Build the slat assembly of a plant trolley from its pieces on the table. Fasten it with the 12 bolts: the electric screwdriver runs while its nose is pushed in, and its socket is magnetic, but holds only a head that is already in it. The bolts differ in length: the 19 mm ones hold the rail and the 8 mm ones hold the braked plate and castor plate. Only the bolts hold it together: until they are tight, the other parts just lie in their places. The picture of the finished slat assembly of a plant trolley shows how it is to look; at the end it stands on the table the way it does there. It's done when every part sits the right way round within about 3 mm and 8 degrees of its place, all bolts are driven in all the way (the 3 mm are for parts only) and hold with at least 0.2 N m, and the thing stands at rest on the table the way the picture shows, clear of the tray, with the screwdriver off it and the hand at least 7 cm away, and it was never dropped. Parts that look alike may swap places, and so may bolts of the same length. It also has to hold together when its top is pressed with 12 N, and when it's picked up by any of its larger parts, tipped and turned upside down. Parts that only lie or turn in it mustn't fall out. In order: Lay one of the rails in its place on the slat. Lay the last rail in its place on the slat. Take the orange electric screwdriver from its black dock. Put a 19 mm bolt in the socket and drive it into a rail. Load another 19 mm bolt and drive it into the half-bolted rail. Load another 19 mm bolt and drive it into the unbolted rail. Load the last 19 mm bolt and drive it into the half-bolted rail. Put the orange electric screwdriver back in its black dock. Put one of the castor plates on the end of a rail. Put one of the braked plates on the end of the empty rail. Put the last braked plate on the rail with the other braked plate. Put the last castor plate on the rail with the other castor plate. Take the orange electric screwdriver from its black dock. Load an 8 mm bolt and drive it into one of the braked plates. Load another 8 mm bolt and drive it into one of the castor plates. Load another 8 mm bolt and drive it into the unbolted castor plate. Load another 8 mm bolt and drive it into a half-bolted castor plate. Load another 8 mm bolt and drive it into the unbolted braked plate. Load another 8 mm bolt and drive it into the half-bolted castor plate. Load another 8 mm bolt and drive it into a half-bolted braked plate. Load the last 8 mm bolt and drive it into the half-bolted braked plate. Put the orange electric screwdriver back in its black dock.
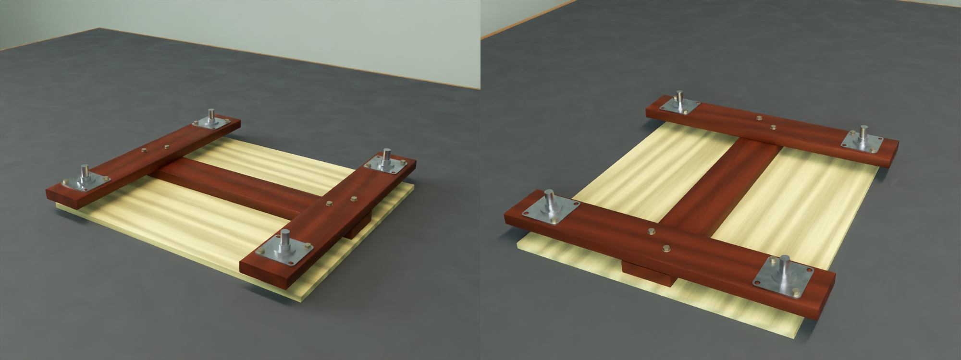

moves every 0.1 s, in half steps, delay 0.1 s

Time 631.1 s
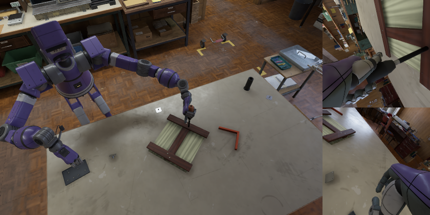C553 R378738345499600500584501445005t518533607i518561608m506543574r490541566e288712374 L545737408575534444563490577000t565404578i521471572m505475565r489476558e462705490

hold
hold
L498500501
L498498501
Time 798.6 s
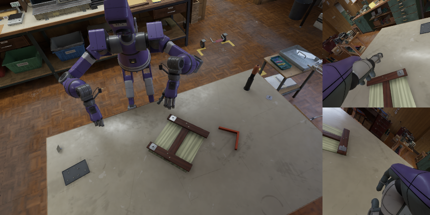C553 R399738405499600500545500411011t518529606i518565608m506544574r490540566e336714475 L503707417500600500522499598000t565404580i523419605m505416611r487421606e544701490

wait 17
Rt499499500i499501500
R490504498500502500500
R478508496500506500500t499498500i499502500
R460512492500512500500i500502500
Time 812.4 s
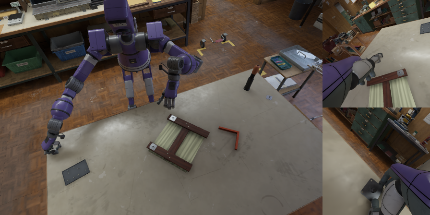C553 R312781381499600500422500437011t517528607i518565608m507544573r490540566e345719470 L503707417500600500522499598000t565404580i523419605m505416611r487421606e544701490

R494494497t500493500i499507499
R496482497t500495500i500502499
R496470500t499493500i499507500
R495462503t499500500i500499500e478486509
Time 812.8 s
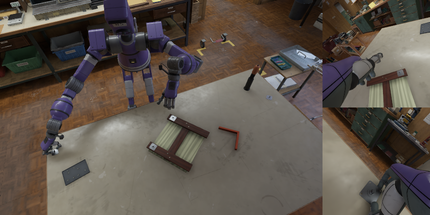C553 R311780380499600500422500437021t517521606i517571607m507544574r490540566e346718469 L503707417500600501522499598000t565404580i523419605m505416611r487421606e544701490

R489464508500498500500t500503500
R481470515500494500500t501506499i501494499m500500498r500500498
R480480517502494499500t501507498i501494498m500500497r500500497
R484486513t501507498i501494498m500500497r500500497
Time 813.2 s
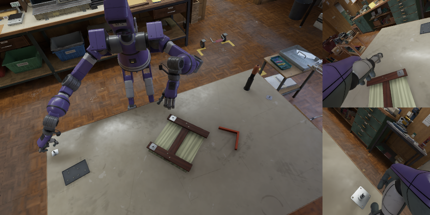C553 R309773382499600500423499436021t516521606i517571608m507544574r490540566e340716472 L503707417500600500522499598000t565404580i523419605m505416611r487421606e544701490

R492494506500498500500t500506499i500495499m500500497r500500497
Rt500504500m500500497r500500497
R500498500t500504500i500497500m500500497r500500497
Rt500497502i499504502m500500505r500500504
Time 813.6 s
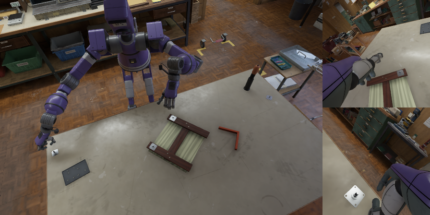C553 R306771384499600501425500434010t517529605i518564606m507544570r490540562e338715474 L503707417500600500522499598000t565404580i523419605m505416611r487421606e544701490

hold
hold
Rt500498500
hold
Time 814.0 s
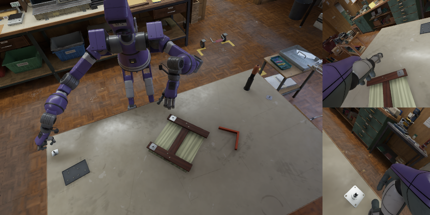C553 R306771384499600501425500434014t517527606i517568608m507544574r490540566e337715475 L503707417500600500522499598000t565404580i523419605m505416611r487421606e544701490

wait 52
Ri500499500
R503502496
R509506491
R518512484499500498500t500502500i500498500
R526518477t500504499i500496499m500500497r500500498
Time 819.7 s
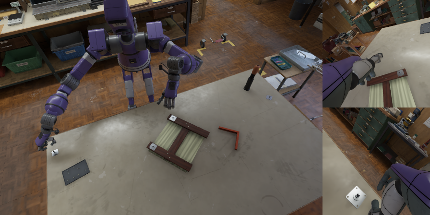C553 R307771383499600501425500434014t517527606i517567608m507544574r490540566e339715474 L503707417500600500522499598000t565404580i523419605m505416611r487421606e544701490

R526520477t501505499r500500497
R522518482500498500500t500500501i500501500m500500501r500500501
R512518489t500498501i500502501m500500502
R506520495
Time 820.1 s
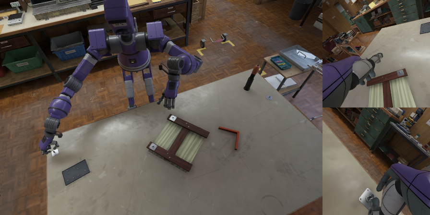C553 R312775378500600500425500433009t518530606i518565607m507544573r490540565e344716469 L503707417500600500522499598000t565404580i523419605m505416611r487421606e544701490

R504520498t500499500
R500516500
R499514498
R500512500
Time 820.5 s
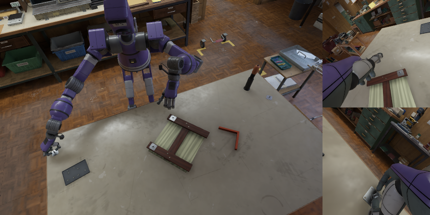C553 R313779378500600500425500433012t517528606i518566608m507544574r490540566e347716467 L503707417500600500522499598000t565404580i523419605m505416611r487421606e544701490

R500508500
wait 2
Rt500501500i500499500
Rt500504500i500497500
Rt500503499i500497499r500500499
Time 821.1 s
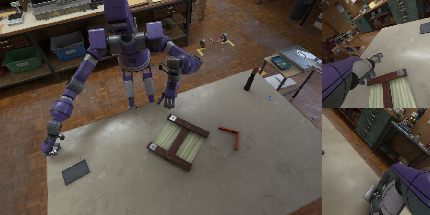C553 R313781378500600500425500433012t517528606i518566608m507544574r490540566e348717466 L503707417500600500522499598000t565404580i523419605m505416611r487421606e544701490

Rt501505498i501495498m500500497r500500497
hold
Rm500500497r500500497
Rt500502500i500498500m500500497r500500497
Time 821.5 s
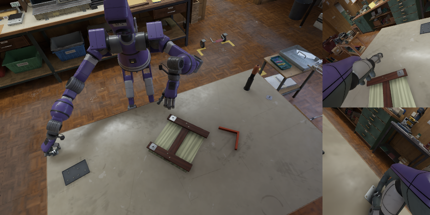C553 R313781378500600500425500433004t518533605i518561606m507544572r490540564e348717466 L503707417500600500522499598000t565404580i523419605m505416611r487421606e544701490

Ri500498500m500500497r500500497
Rt500502500i500498500m500500497r500500497
Rt500502500i500498500m500500497r500500497
Rt500503499i500497499m500500497
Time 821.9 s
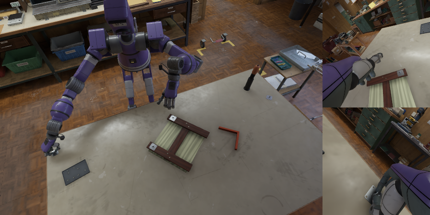C553 R313781378500600500425500433001t518535605i519559606m507544568r490540560e348717466 L503707417500600500522499598000t565404580i523419605m505416611r487421606e544701490

Rm500500497r500501498
Rt500503499m500500497r500501498
Ri501497499m500501498
Rr500501499
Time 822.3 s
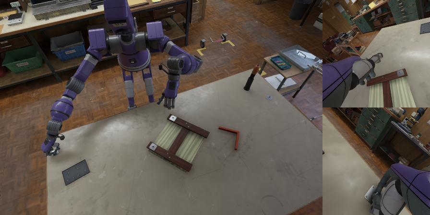C553 R313781378500600500425500433000t518536605i518558607m507544564r490541558e348717466 L503707417500600500522499598000t565404580i523419605m505416611r487421606e544701490

Rm500501499
R500500500t500503499r499501499
Ri500496499r499501499
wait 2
Rt500504498
hold
R500498500
R501488502
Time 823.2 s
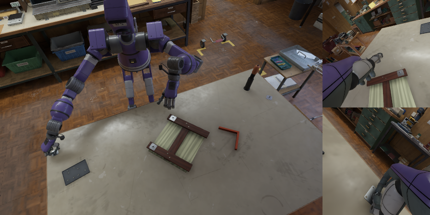C553 R313780378500600500425500433000t518536605i518558607m507545563r489543556e348717466 L503707417500600500522499598000t565404580i523419605m505416611r487421606e544701490

R504474503i501496498
R504460503t501504499
R511448503500498500500
R521430505500494500500
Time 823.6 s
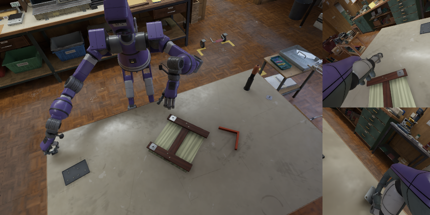C553 R313776378500600500425500433000t518536605i519558608m507545563r489543556e345716469 L503707417500600500522499598000t565404580i523419605m505416611r487421606e544701490

R534426509502488499500
R556436516502478499500e458490531
R573458523502468499500
R582480527502462499500
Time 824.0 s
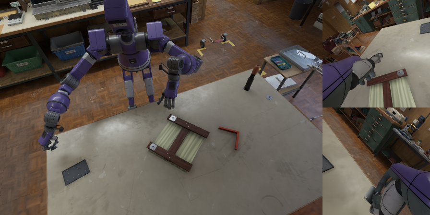C553 R321761380499600500432499427000t518537606i519558608m507545563r489543556e337715474 L503707417500600500522499598000t565404580i523419605m505416611r487421606e544701490

R581490525501460497500
R578496524501460497500
R580494523501460497500
R581492525502460499500
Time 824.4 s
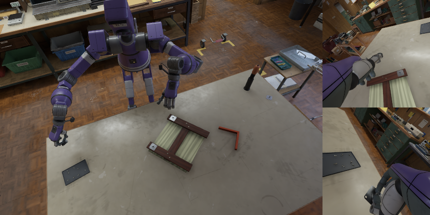C553 R338758386499600500455500411000t518537606i519558608m507545563r489543556e331716481 L503707417500600500522499598000t565404580i523419605m505416611r487421606e544701490

R578488524502460499500
R579482526501460497500
R582476527501462497500e494490505
R582472527500462500500
